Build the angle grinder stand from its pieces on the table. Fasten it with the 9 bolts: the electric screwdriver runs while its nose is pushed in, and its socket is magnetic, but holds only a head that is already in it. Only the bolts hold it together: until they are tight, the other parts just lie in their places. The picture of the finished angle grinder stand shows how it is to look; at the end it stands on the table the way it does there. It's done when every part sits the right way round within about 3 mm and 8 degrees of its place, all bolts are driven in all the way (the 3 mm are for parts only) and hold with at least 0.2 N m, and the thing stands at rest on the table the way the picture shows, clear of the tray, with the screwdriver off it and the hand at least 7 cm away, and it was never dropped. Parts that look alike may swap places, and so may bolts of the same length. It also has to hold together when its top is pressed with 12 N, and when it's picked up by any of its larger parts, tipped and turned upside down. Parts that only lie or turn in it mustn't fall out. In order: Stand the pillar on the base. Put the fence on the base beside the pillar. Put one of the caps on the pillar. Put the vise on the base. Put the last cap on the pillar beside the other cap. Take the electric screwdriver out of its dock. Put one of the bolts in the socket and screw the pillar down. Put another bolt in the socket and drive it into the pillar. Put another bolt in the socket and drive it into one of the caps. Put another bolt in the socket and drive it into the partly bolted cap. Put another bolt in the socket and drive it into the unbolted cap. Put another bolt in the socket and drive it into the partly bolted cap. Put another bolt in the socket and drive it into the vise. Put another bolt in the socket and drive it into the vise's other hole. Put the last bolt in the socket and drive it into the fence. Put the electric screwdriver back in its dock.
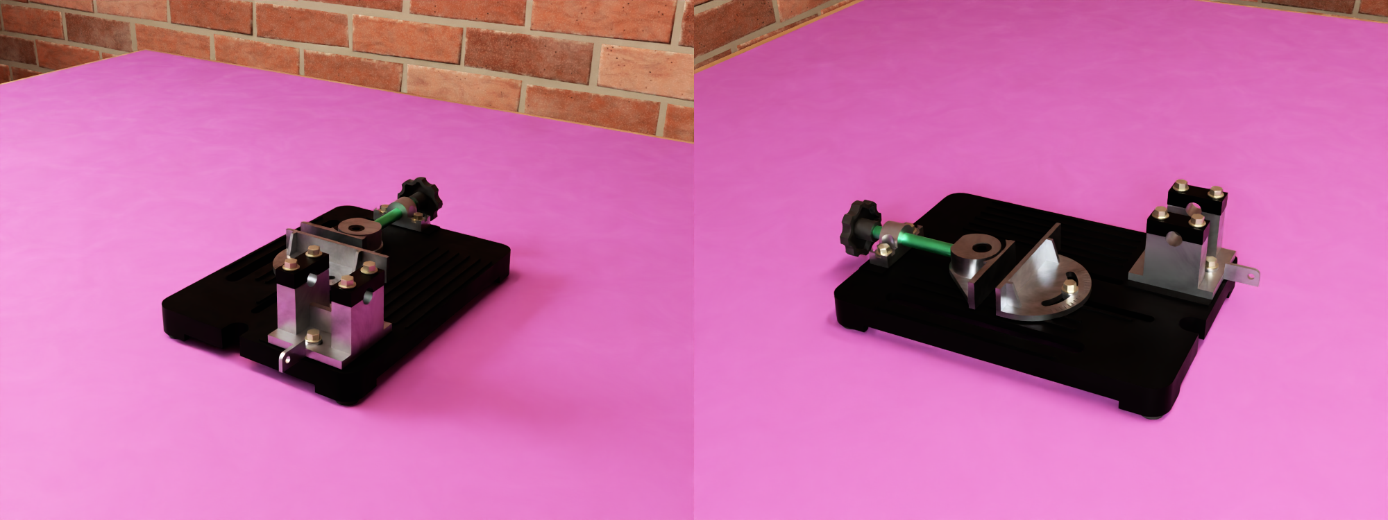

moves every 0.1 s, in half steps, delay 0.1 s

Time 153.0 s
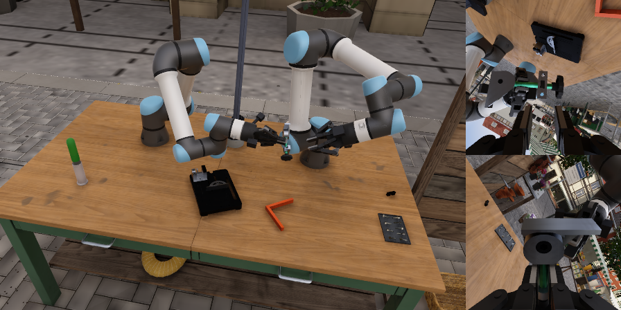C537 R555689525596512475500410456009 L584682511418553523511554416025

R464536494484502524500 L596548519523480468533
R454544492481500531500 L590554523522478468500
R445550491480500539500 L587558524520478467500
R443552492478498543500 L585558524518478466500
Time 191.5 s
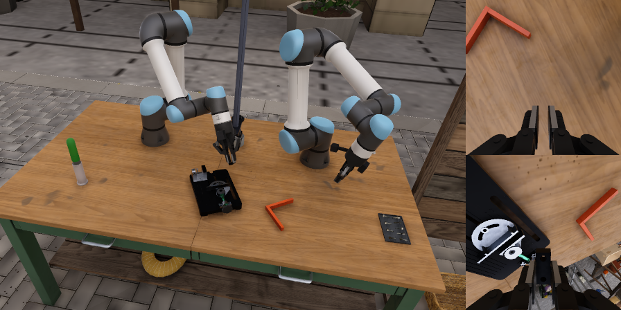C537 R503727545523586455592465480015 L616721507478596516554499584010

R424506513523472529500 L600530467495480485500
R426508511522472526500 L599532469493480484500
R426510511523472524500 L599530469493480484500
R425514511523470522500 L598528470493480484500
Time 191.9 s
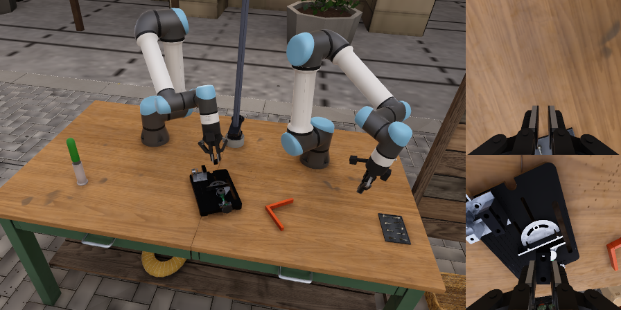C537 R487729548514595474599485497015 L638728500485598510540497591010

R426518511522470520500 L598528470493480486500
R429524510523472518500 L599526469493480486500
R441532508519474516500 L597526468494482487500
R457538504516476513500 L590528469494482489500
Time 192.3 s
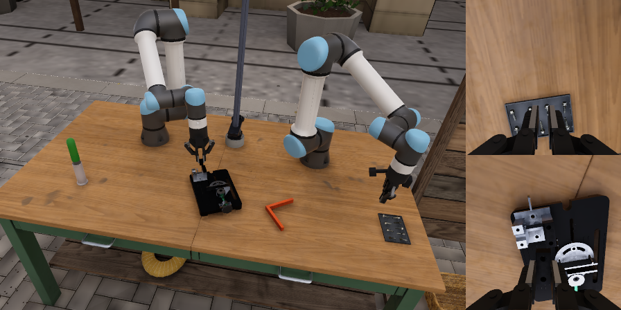C537 R471733550505600492598497518015 L659733493494600504526498597010

R475536503511482509500 L572524475493486491500
R489530500507490505500 L555518486495488491500
R498520499 L533508492
L512504496
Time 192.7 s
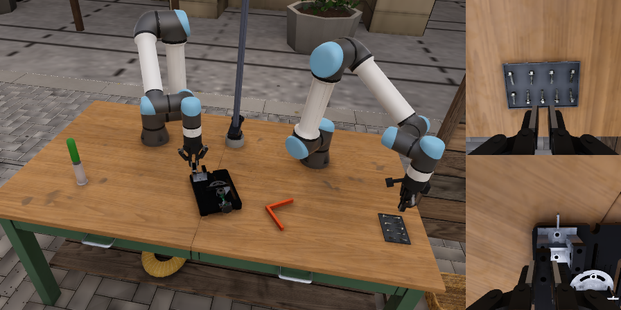C537 R467740551500600500596500528015 L673737489499600500516500599010

R500500500500500500500
hold
R500500500
L500500500
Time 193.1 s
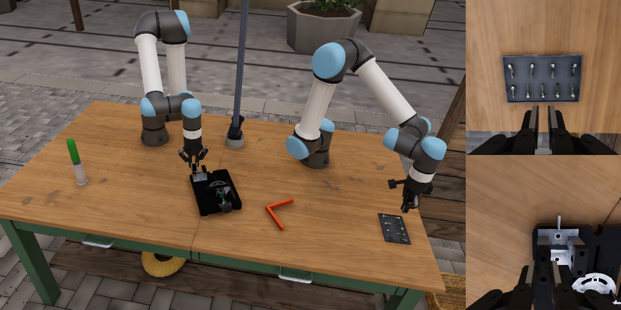C537 R467741551500600500596500528015 L674737488499600500516500599010

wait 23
R500502500
R498508499
R498510499
R500510500
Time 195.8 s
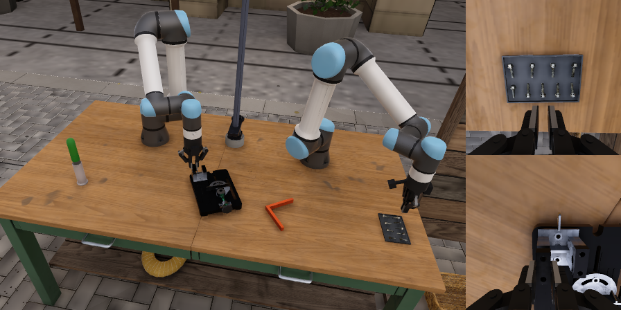C537 R466742551500600500596500528015 L674737488500600500516500599010

R501512498
R501512498
R500510500
R500506500
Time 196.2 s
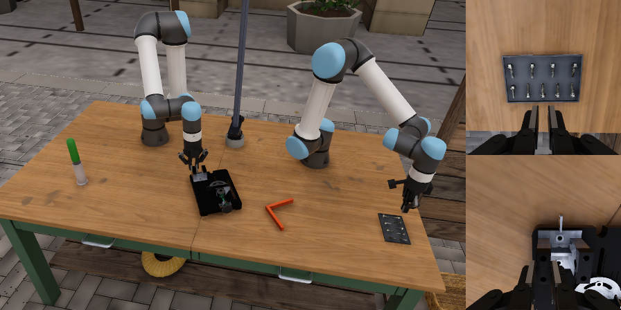C537 R467744551500600500596500528015 L674737488500600500516500599010

R500500500
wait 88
R500500500500500500514
R500500500500500500509
hold
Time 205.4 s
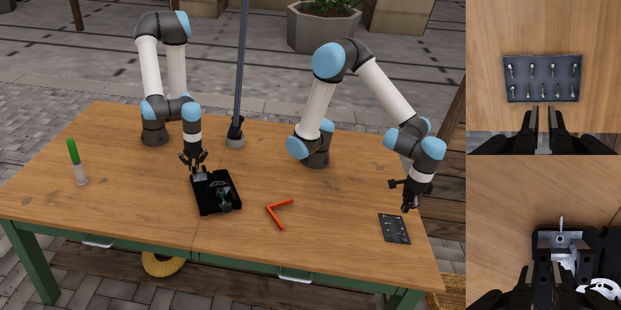C537 R467745551500600500596500528030 L674737488500600500516500599010

hold
hold
hold
R500496500
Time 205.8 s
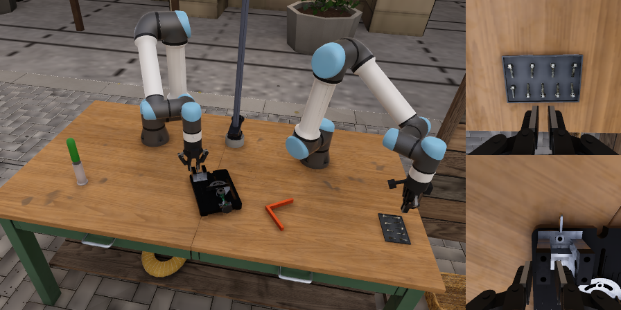C537 R467745551500600500596500528024 L674737488500600500516500599010

R500488500
R500478500
R500464500
R492450499500496500500
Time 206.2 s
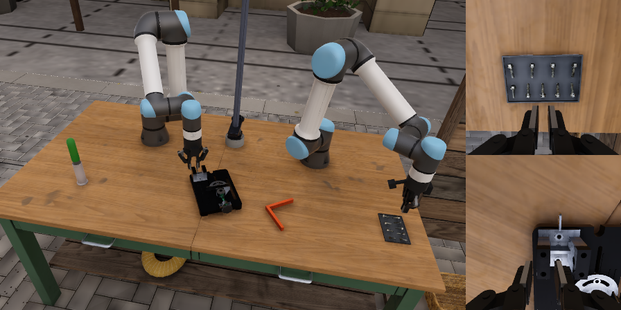C537 R467741551500600500596500528024 L674737488500600500516500599010

R479438498500486500500
R456436497500476500500
R430444498501468503500
R413456497501464503500
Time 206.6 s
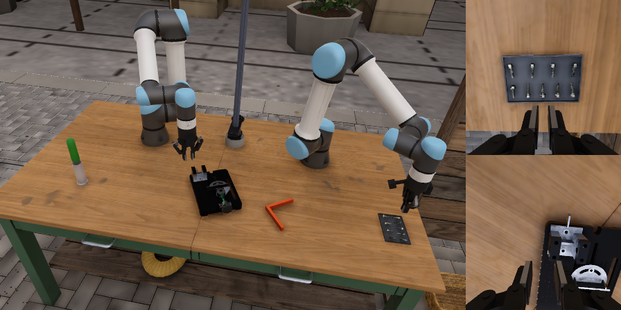C537 R457727551500600499590500544024 L674737488499600500516500599010

R403462495502464501500
R398468496502464501532
R398474496501464503500
R397476498501464503500
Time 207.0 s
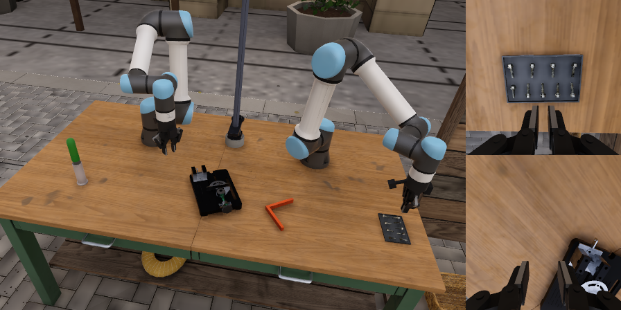C537 R439720550501600499577500564048 L674737488499600500516500599010

R397474498501464503500
R399474498501464503500
R404478498501464503500
R402478497501464503500
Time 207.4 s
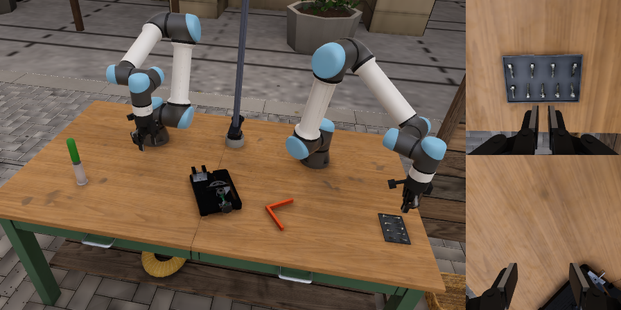C537 R415714550501600499554500584056 L674737488499600500516500599010

R397476498501462503500
R396474497499462502500
R398476496499464502500
R399478494501464503500
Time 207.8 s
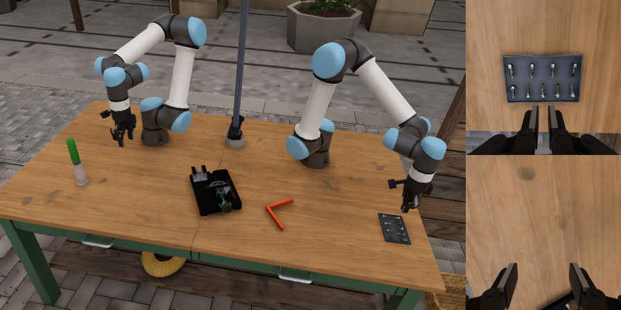C537 R396709550501600499532501595056 L674737488499600500516500599010

R398480496501464503500
R398480496501464503500
R398480496501464503500
R396480495502464501500
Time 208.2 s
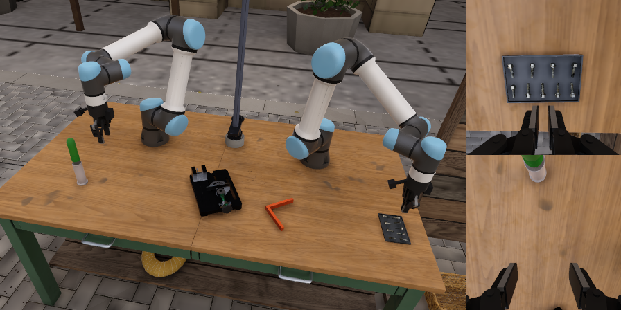C537 R371704549500600499502501600056 L674737488500600500516500599010

R396476497502464501500
R399478498501466503500
R406480497499468502500
R423484497499474502500
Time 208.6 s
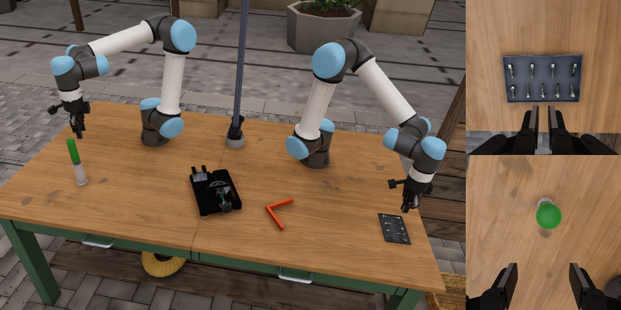C537 R352700549500600500479500598056 L674737488499600500516500599010

R442488498499480502500
R466492499501488503500
R486496498502494501500
hold
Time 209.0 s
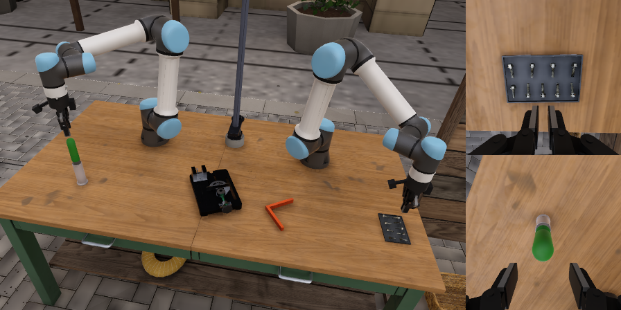C537 R341697548500600500466500594056 L674737488499600500516500599010

hold
hold
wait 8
R500504500
R500514500
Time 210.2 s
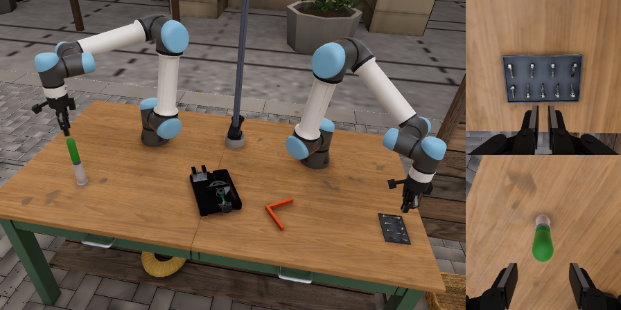C537 R341697548500600500466500594056 L674737488500600500516500599010

R500526500
R500540500
R500552500
R502560501
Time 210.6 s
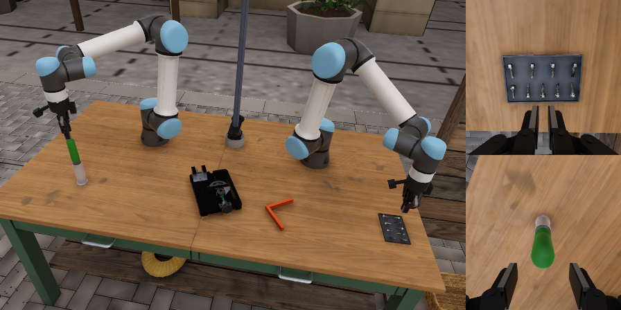C537 R341704548500600501466500594056 L674737488500600500516500599010

R502560501
R500554500497500501500
R500546500
R502530501
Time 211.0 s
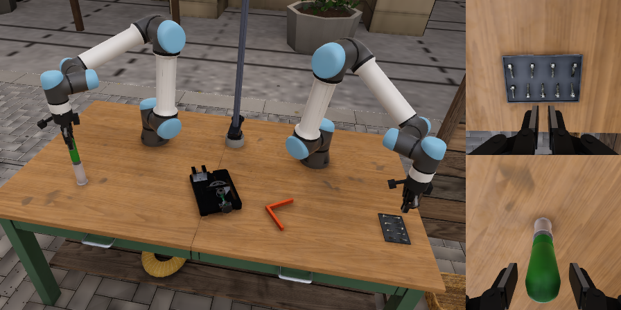C537 R341716548500600500466500594056 L674737488500600500516500599010

R502518501
R500510500
R500510500
hold
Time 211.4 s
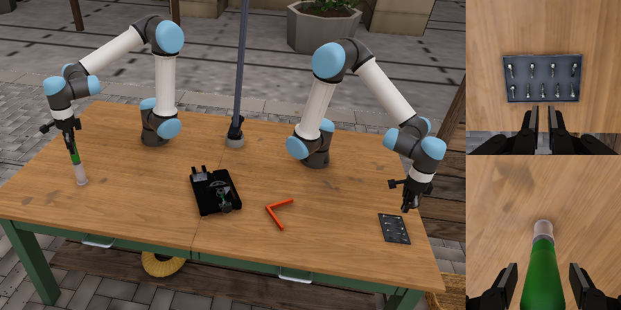C537 R342720548500600500466500594056 L674737488500600500516500599010

hold
R500500500500500500460
R500500500500500500460
R500500500500500500460
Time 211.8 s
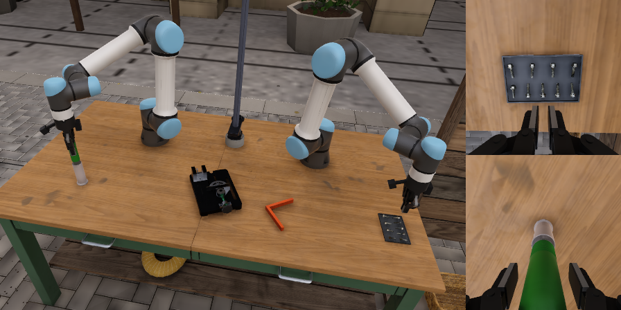C537 R342721548500600500466500594046 L674737488500600500516500599010

R500500500500500500490
R500500500500500500490
R500500500500500500490
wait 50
R500498500 L499504502
R500490500 L493520506500498500500
R500478500 L489540511
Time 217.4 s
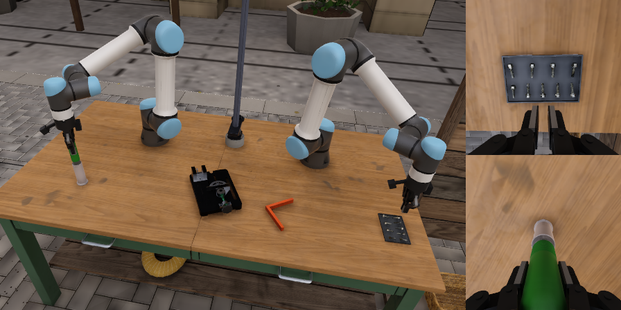C537 R342721548500600500466500594033 L674738489500600500516500599010

R500460500 L484558517500496500500
R500442500 L483564521
R498422499 L484558519500496500500
R499408502 L488542514
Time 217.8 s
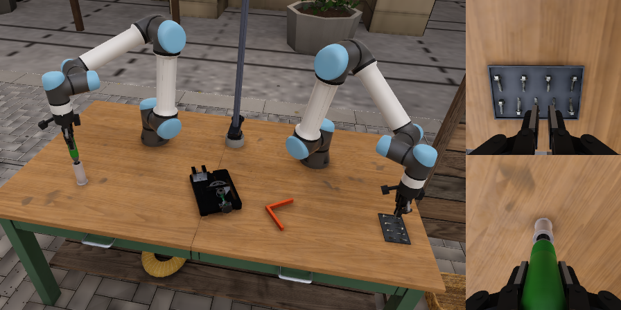C537 R342713548500600499466500594033 L671749492499600500514500599010

R499396502 L495520507
R511398500
R545420495500496496500
R577444490496492494500
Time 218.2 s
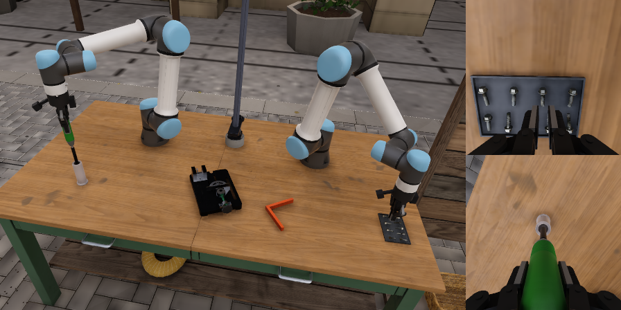C537 R343692548500600499466500594033 L670755494499600500513500599010

R596472487496492494500
R606490484496492494500
R610500484496492494500
R611500482494492493500
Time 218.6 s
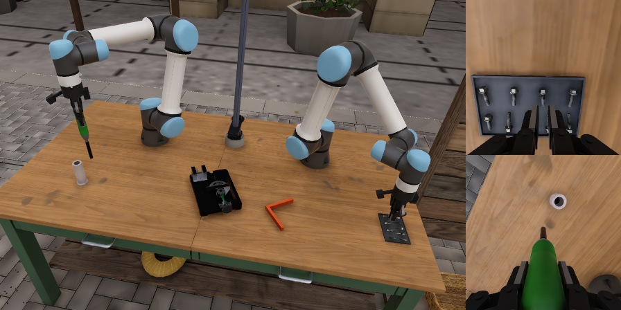C537 R365685545504600497460505592033 L670754494499600500513500599010

R611504482495492491500
R612506485495490491500
R609508486494490493500
R607506487494492493500
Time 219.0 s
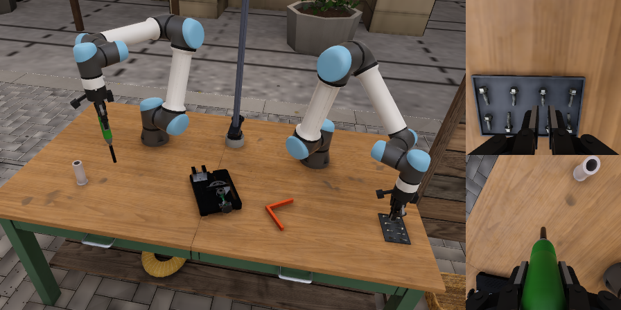C537 R389687542509599494454510588033 L670754494499600500513500599010

R609506486494492493500
R611508486494492493500
R610508488494492493500
R608508488494492493500
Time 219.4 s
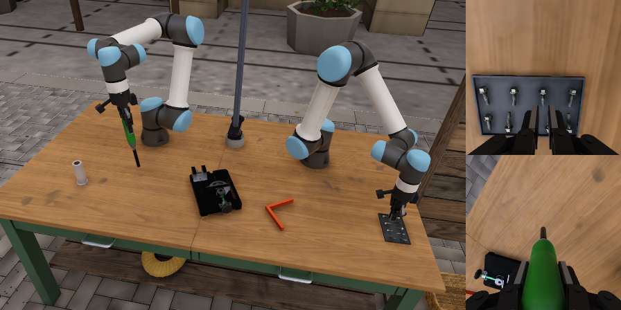C537 R413688538512599491450514585033 L670754494499600500513500599010

R609506486492492493500
R612506485492492493500
R612506485494492493500
R610506488494492493500
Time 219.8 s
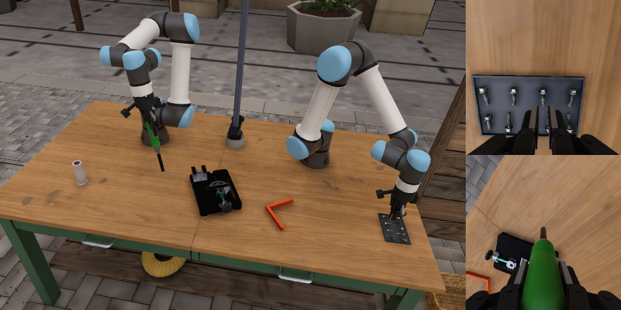C537 R436690535517598487445520581033 L670754494499600500513500599010

R610506488492492493500
R611506486492492493500
R610508484492492493500
R608508483492492493500
